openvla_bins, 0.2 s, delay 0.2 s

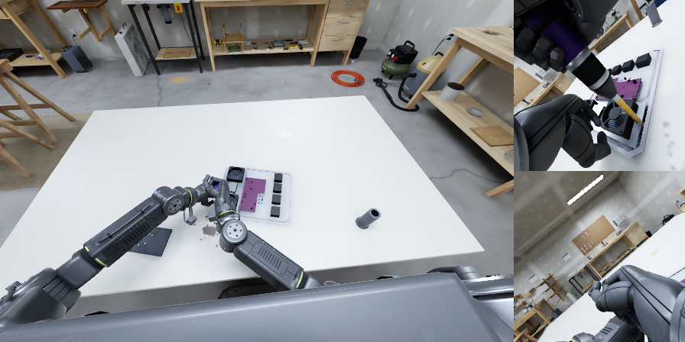R -170 34 586, -86 -35 36, 49 -74 46, 0, tips 30 55 86, 17 32 57, 5 30 59, -7 24 58, -18 23 57. L -159 112 705, 13 48 87, -69 67 -27, 3, tips 14 -28 90, 15 -51 92, 6 -36 62, -8 -34 55, -18 -33 50. Base. Head -6 54. Camera 1453, 0 -59 -81

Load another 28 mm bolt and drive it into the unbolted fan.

128 128 128 128 128 128 0 128 128 128 128 128 128 128 128 128 128 128 128 128 128 128 128 128 128 128 128 128 9 128 128 128 128 128 128 128 128 128 128 128 128 128 128 128 128 128 128 128 128
